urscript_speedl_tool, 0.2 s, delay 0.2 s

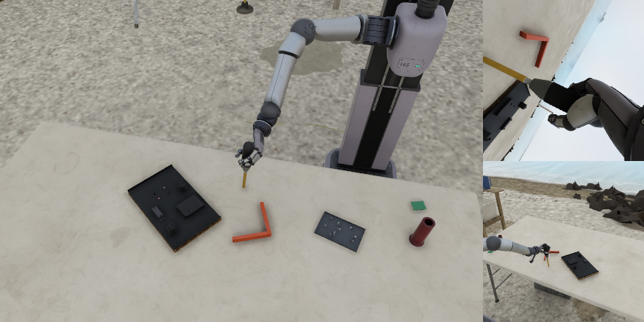R -15 956 834, -83 42 -35, 38 -3 -93, 31, tips 12 17 104, 18 61 105, 4 61 105, -10 62 102. Base. Camera 1125, -1 76 65, 100 1 0

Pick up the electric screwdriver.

speedl(in_tool([0.000, 0.007, 0.027, 0.00, -0.30, -0.01]), a=5)
rq_move(154)
set_thumb([0.000, 0.000, 0.000])
set_index([0.000, 0.000, 0.000])
set_middle([0.000, 0.000, 0.000])
set_ring([0.000, 0.000, 0.000])
set_base([0.000, 0.000, 0.00])
